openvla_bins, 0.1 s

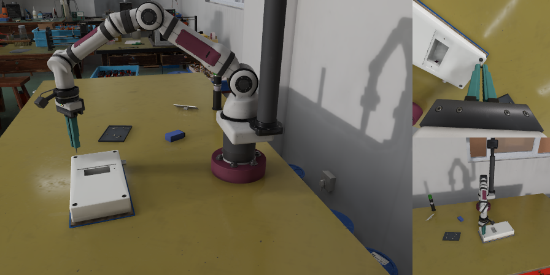R -398 18 1058, 0 91 41, -76 -26 59, 5. Camera 1303, 0 -91 -41

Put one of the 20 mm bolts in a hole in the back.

127 130 128 128 128 128 0
